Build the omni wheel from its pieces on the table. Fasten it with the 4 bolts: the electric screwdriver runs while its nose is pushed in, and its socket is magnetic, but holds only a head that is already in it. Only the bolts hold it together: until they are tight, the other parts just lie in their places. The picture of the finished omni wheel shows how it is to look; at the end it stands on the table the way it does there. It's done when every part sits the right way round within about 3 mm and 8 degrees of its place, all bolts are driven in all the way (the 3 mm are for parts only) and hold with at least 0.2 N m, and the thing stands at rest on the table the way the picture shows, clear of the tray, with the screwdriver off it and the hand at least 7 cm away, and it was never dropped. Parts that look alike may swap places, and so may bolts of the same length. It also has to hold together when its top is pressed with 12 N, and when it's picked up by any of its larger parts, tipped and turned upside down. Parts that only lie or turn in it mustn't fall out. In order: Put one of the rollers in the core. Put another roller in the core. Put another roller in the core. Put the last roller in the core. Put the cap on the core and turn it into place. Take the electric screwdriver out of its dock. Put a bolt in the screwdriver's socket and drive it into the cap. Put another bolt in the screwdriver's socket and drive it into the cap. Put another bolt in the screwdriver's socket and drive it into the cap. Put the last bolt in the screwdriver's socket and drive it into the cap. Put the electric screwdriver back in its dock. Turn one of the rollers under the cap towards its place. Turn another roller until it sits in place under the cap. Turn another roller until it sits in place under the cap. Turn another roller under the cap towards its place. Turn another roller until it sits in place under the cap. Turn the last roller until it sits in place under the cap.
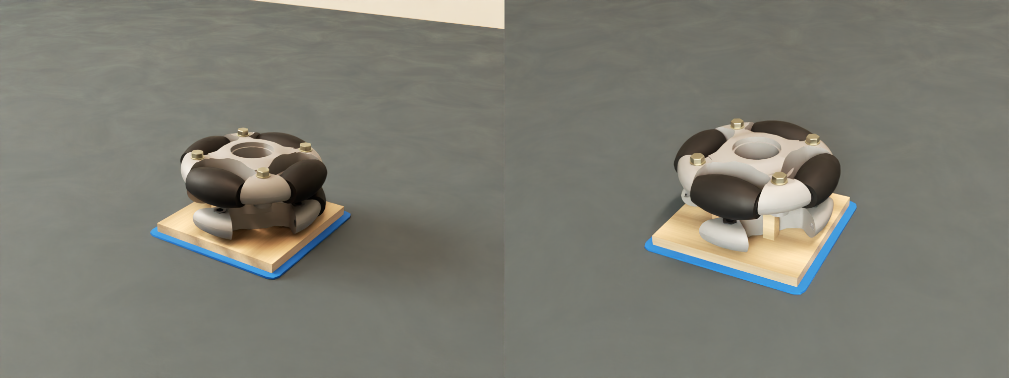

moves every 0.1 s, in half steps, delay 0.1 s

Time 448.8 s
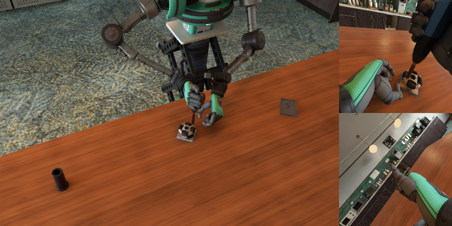C545 R543709479589494456455490411000t565595580i522546578m505544576r489541574l471552577e440684549 L537753488435571473462499592013t518473606i518433608m506456574r490460566l479461560e608715594

hold
hold
hold
hold
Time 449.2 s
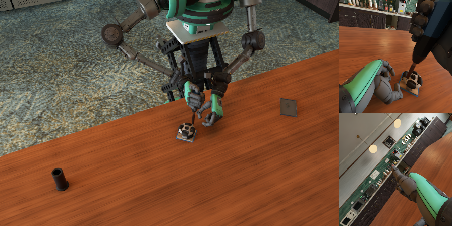C545 R543709479589494456455490411000t565595580i522546578m505544576r489541574l471552577e440684549 L537753488435571473462499592013t518473606i518433608m506456574r490460566l479461560e608715594

hold
hold
R498500500
R498496500
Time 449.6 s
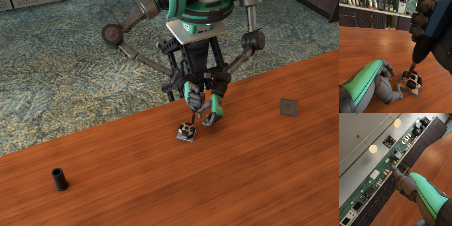C545 R543709479589494456455490411000t565595580i522546577m505544576r489541574l471552577e440684549 L537753488435571473462499592013t518473606i518433608m506456574r490460566l479461560e608715594

R498494500
R498494498
R498496498
hold
